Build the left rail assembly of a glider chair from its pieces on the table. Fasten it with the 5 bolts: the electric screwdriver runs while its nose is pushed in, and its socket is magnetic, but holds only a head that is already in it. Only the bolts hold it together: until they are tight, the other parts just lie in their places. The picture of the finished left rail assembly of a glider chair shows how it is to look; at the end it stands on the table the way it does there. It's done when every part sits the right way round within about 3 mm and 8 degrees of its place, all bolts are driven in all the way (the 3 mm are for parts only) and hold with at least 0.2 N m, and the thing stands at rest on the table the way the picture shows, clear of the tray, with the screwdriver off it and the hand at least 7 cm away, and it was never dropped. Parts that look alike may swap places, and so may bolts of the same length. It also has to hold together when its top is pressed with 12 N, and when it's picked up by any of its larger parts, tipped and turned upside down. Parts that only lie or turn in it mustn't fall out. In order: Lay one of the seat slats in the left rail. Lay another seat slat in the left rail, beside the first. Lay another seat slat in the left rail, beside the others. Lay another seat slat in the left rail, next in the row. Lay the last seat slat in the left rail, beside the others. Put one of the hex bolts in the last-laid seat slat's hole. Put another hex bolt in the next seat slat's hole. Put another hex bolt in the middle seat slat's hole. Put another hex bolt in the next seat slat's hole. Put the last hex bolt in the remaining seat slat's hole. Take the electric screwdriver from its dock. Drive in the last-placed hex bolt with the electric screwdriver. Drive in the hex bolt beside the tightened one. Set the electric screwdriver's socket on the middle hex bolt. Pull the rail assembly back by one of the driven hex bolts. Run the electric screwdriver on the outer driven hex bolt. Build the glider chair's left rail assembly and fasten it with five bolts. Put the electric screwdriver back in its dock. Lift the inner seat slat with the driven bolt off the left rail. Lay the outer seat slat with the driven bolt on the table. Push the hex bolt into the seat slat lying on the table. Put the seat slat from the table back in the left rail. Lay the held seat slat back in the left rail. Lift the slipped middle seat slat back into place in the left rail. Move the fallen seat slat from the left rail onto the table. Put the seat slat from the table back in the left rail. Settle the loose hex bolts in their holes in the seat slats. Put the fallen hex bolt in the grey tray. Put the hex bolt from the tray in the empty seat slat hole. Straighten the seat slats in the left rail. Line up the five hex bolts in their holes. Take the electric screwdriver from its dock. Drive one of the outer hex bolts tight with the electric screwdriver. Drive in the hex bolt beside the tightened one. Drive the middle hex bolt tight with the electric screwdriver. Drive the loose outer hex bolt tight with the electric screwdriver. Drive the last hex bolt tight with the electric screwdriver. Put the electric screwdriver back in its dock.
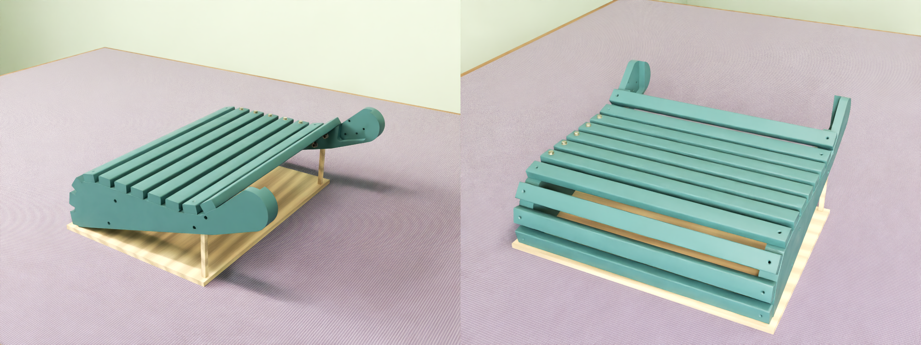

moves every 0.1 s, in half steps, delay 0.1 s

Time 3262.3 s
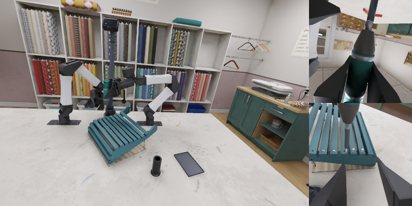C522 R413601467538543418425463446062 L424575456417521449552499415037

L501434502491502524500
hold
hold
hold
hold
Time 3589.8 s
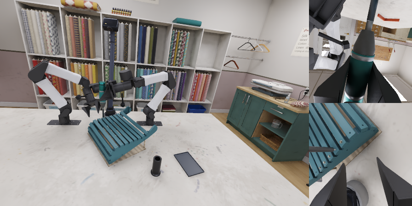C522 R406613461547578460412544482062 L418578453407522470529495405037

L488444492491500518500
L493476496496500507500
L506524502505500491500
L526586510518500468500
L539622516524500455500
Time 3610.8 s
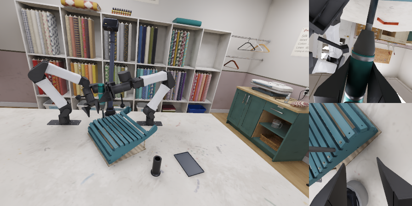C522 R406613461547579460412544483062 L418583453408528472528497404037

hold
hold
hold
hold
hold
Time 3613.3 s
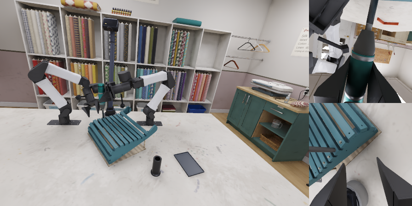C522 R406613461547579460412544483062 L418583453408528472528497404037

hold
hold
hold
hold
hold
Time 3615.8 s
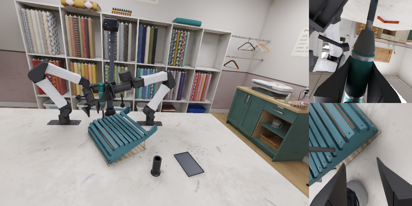C522 R406613461547579460412544483062 L418580453407524471529496404037

hold
hold
hold
hold
hold
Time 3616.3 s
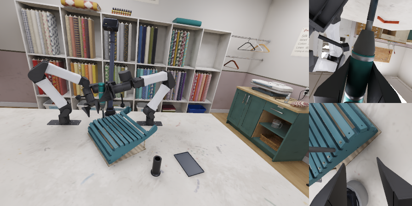C522 R406613461547579460412544483062 L418580453407524471529496404037

hold
hold
hold
hold
hold
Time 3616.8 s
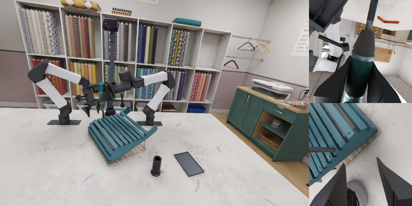C522 R406613461547579460412544483062 L418580453407524471529496404037

hold
hold
hold
hold
hold
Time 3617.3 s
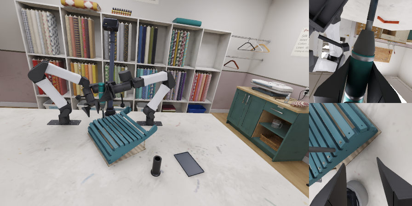C522 R406613461547579460412544483062 L418580453407524471529496404037

hold
hold
hold
hold
hold
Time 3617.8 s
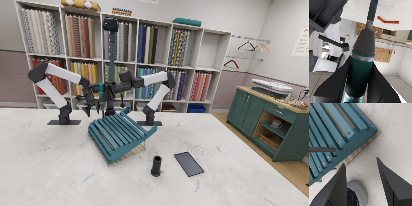C522 R406613461547579460412544483062 L418580453407524471529496404037

hold
hold
hold
hold
hold
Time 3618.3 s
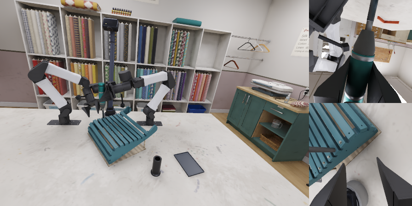C522 R406613461547579460412544483062 L418580453407524471529496404037

hold
hold
hold
hold
hold
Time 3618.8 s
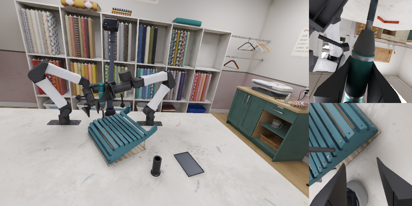C522 R406613461547579460412544483062 L418580453407524471529496404037

hold
hold
hold
hold
hold
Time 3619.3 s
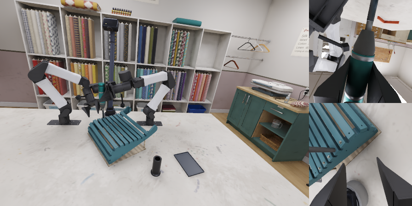C522 R406613461547579460412544483062 L418580453407524471529496404037

hold
hold
hold
hold
hold
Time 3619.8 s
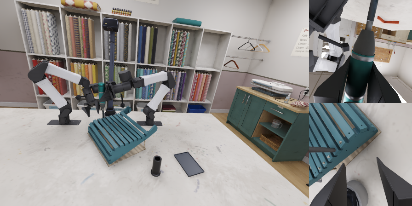C522 R406613461547579460412544483062 L418580453407524471529496404037

hold
hold
hold
hold
hold
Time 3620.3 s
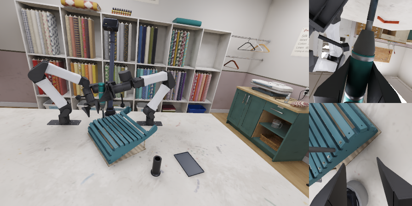C522 R406613461547579460412544483062 L418580453407524471529496404037

hold
hold
hold
hold
hold
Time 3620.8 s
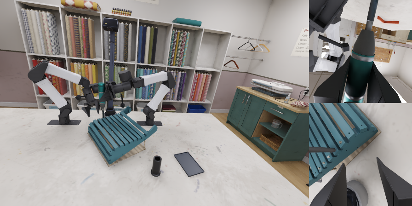C522 R406613461547579460412544483062 L418580453407524471529496404037

hold
hold
hold
hold
L493440494491500518500
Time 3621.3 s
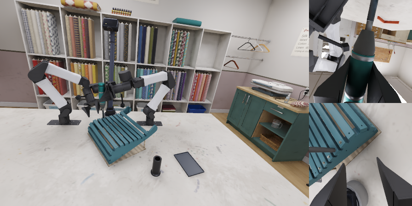C522 R406613461547579460412544483062 L418580453407524471529496404037

L498484493497500503500
L513542500509500484500
L533614514523500459500
L548654522529500444500
L550658523530498442500
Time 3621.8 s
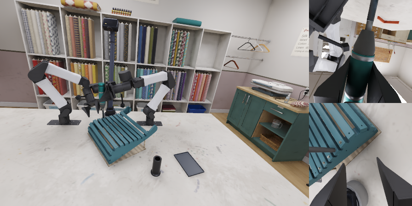C522 R406613461547579460412544483062 L418580453407525471529496404037

hold
hold
hold
L553642524
hold
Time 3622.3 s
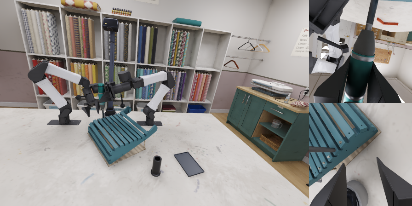C522 R406613461547579460412544483062 L418583453408527472529497404037

hold
hold
hold
hold
hold
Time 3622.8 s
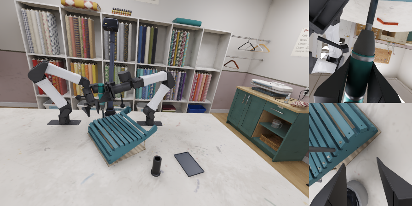C522 R406613461547579460412544483062 L418582453408527471529497404037

hold
hold
hold
hold
hold
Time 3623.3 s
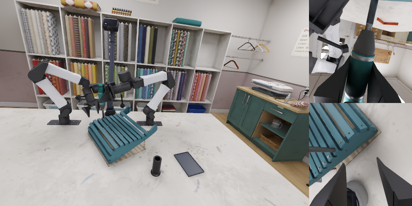C522 R406613461547579460412544483062 L418582453408527471529497404037

hold
hold
hold
hold
hold
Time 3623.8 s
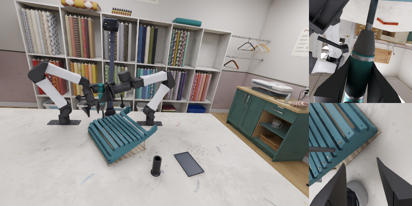C522 R406613461547579460412544483062 L418582453408527471529497404037

hold
hold
hold
hold
hold
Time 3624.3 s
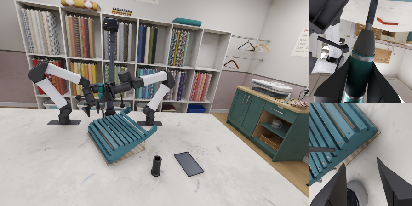C522 R406613461547579460412544483062 L418582453408527471529497404037

hold
hold
hold
hold
hold
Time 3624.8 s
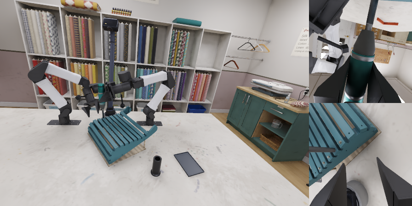C522 R406613461547579460412544483062 L418582453408527471529497404037

hold
hold
hold
hold
hold
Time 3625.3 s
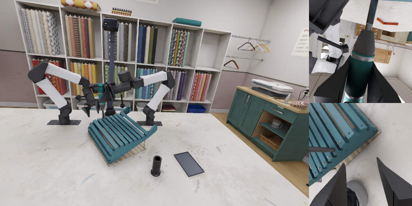C522 R406613461547579460412544483062 L418582453408527471529497404037

hold
hold
hold
hold
hold
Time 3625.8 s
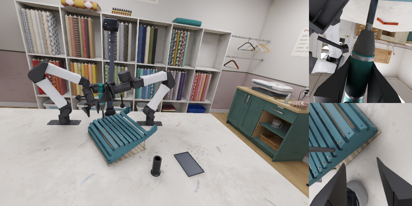C522 R406613461547579460412544483062 L418582453408527471529497404037

hold
hold
hold
hold
hold
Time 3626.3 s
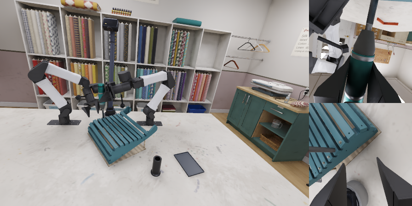C522 R406613461547579460412544483062 L418582453408527471529497404037

hold
hold
hold
hold
hold
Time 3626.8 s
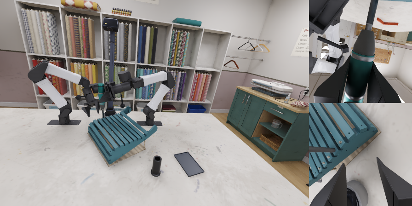C522 R406613461547579460412544483062 L418582453408527471529497404037

hold
hold
hold
hold
hold
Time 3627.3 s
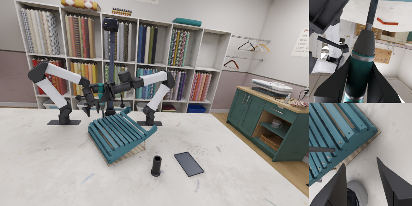C522 R406613461547579460412544483062 L418582453408527471529497404037

hold
hold
hold
hold
hold
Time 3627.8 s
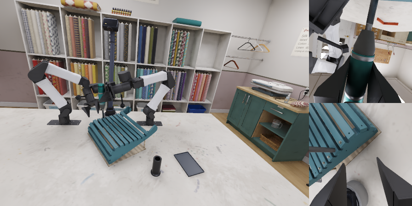C522 R406613461547579460412544483062 L418582453408527471529497404037

hold
hold
hold
hold
L548626522524500453500
